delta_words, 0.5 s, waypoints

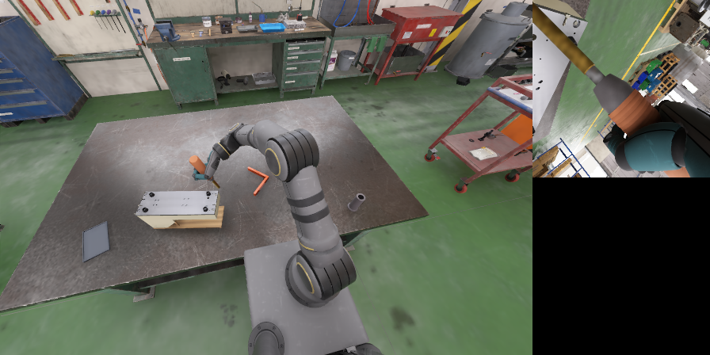R -260 480 371, -98 20 -6, 11 24 -96, 0, tips 30 55 85, 16 30 60, 5 29 59. Base. Camera 1549, 0 81 59, 100 0 0

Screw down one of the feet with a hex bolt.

R left 47 down 4 near 17 tipaway 0t499503499i501509487m500510488
